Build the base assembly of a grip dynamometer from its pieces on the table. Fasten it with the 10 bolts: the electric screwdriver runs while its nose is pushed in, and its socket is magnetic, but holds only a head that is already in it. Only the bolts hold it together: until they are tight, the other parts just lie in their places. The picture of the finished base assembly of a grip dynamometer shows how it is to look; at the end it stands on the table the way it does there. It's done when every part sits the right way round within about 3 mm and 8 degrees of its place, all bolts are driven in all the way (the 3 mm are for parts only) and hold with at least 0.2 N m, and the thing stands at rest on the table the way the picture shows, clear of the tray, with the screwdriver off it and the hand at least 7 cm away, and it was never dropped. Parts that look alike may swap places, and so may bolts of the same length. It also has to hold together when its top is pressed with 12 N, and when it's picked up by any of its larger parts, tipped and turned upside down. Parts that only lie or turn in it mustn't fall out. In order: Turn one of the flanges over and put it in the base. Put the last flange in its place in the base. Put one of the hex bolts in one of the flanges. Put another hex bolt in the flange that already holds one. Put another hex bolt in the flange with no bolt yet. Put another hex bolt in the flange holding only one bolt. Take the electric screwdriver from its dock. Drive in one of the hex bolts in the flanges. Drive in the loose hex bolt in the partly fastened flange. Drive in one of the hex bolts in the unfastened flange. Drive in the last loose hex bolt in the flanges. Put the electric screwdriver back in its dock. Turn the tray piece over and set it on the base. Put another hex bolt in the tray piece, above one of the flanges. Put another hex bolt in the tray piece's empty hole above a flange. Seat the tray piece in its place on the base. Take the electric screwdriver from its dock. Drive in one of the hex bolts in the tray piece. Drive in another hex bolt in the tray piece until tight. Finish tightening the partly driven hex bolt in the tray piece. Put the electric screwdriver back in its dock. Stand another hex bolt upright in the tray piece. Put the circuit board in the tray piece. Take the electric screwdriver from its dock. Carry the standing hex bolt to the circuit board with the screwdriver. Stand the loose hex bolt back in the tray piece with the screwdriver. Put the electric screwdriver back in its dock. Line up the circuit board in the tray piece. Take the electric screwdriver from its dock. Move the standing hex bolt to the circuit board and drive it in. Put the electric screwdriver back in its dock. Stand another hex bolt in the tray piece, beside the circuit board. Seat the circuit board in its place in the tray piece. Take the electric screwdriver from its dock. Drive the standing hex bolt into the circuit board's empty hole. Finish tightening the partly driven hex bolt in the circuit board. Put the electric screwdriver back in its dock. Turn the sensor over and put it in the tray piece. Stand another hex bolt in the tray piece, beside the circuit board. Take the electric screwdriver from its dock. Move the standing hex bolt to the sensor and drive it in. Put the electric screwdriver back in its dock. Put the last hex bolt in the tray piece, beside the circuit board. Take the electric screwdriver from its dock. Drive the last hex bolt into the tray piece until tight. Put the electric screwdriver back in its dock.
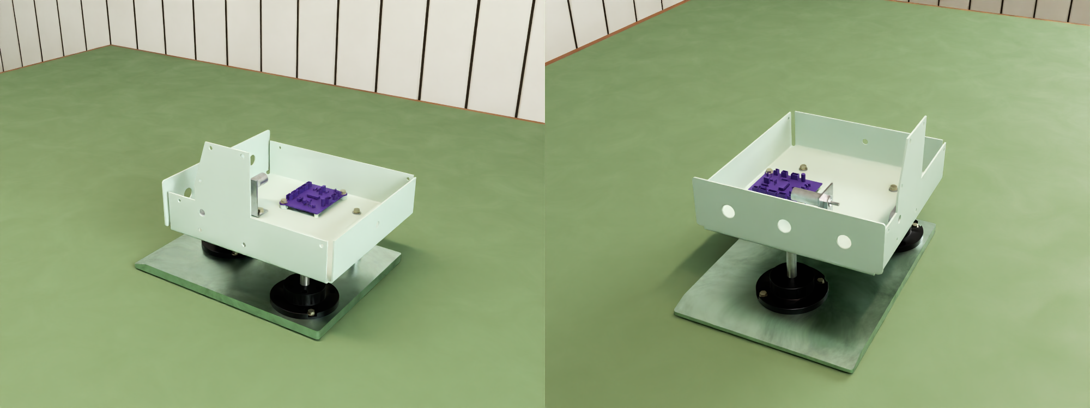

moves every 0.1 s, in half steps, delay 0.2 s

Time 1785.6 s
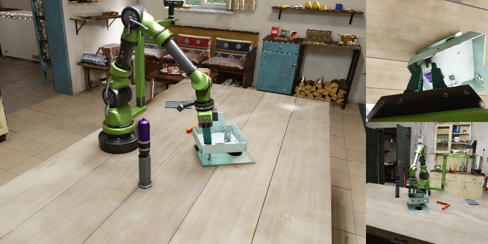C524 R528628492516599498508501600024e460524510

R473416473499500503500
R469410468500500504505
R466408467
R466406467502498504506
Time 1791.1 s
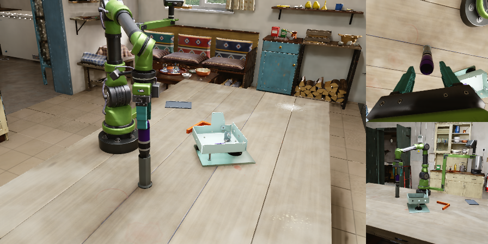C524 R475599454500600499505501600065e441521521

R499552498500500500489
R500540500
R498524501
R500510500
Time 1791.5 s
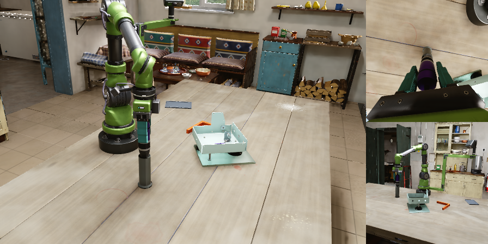C524 R475611454500600499505501600048e443521517

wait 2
R500500500500500500460
R500500500500500500460
R500500500500500500460
hold
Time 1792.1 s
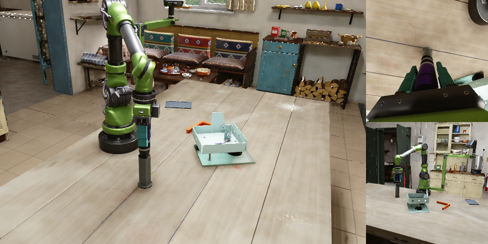C524 R475612454500600499505501600048e443521517

R500500500500500500460
R500500500500500500490
R500500500500500500490
R500500500500500500490
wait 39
R500492500
R498474501
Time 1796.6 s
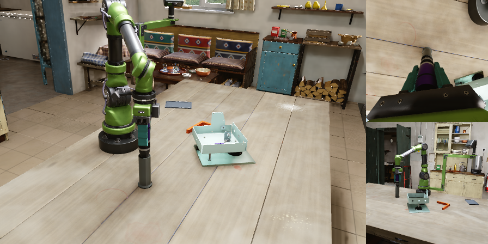C524 R475612454500600499505501600038e443521517

R498450501
R502430499
R502422499
R500422500
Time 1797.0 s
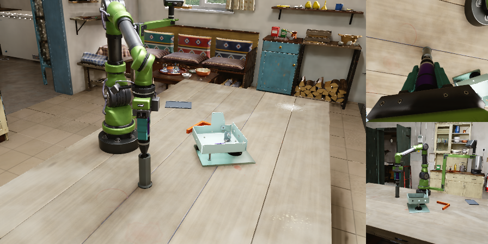C524 R475603454500600499505501600038e441521520

R501422502500502500500
R506418504500506500500
R523428512501518497500
R547458523500540496500
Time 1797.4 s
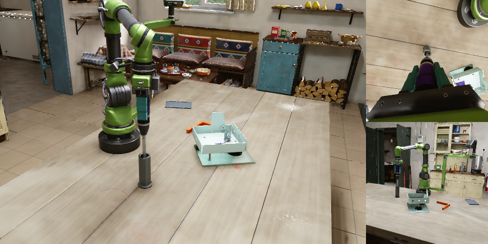C524 R475586455500600499507501600038e439521523

R564488533502558495500
R571504539504564494500
R570508541504564494500
R571506543504564494500
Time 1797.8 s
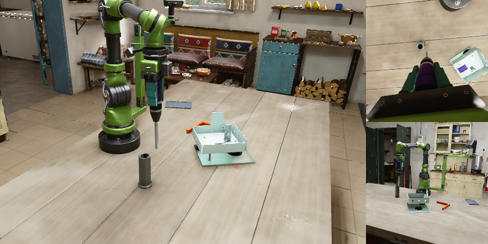C524 R487582461503600500543499590038e439521524

R570504546504566494500
R566506548507566495500
R563508551508564494500
R562508552507564495500
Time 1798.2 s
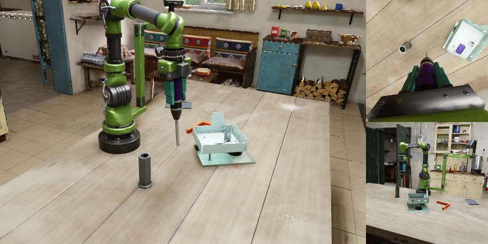C524 R503584472508600501583493556038e441521523

R561508556507564495500
R562510558508566494500
R557510556510564493500
R551510552508556494500
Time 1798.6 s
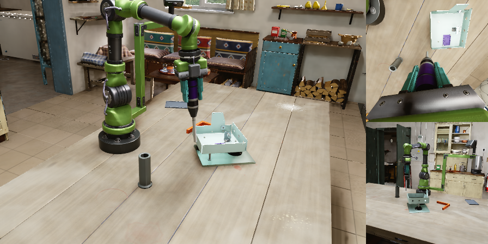C524 R517586484513599501598487512038e443521523

R542512541507544497500
R527522523506524498500
R514524507
R505514502500502500500
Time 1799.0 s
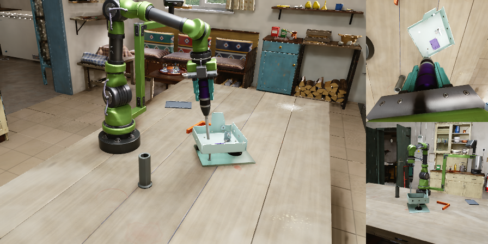C524 R524590491515599502598485486038e445521521

hold
hold
hold
hold
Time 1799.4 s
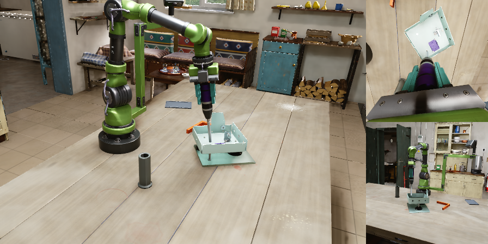C524 R525592491515599502598485485038e446521521

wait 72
R500500500
R500508500
R500516500
R500518500503500501500
R500516500
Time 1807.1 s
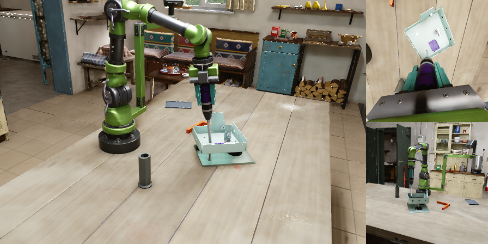C524 R525594491515599502598485485038e446521520

R500510500
R500506500
R500504500
R499502498
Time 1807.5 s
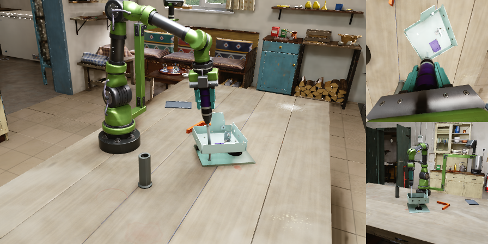C524 R525596491515599503598486485038e447521519

R502500499
R502500499
R503500501
R504500500
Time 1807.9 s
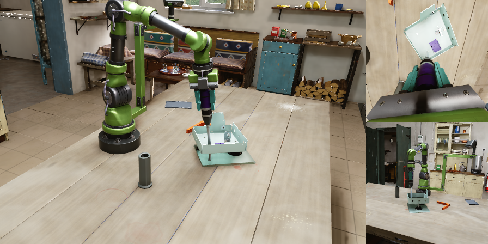C524 R525597491515599503598486485038e447521519

R504500500
R504500500
R507498501498500501500
R510498502497500503500
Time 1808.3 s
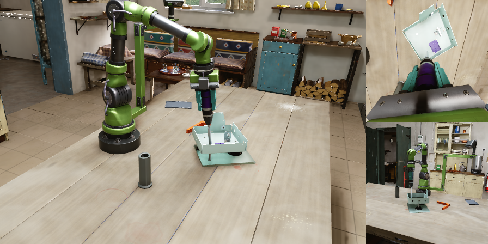C524 R526597491515599503598486485038e448521519

R513500501498500505500
R515500500499500507500
R516500502498500510500
R515500504496500511500e523506477
